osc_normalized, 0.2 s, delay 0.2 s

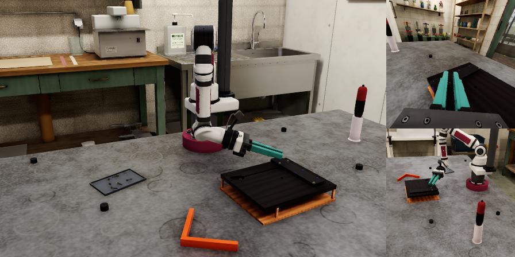R 363 86 93, 52 81 -26, 84 -54 -1, 12. Camera 1182 -538 537, -87 36 -34, 38 92 0

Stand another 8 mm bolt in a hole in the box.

[0.039, -0.157, -0.017, -0.089, 0.058, -0.065, 0.63]
